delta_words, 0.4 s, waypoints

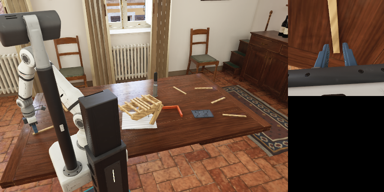R -732 843 995, 0 100 0, 63 0 -78, 28. Base. Camera 874, 0 50 86, 100 0 0

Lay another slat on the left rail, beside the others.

R right 83 up 1 away 69 tipaway 0 open 1
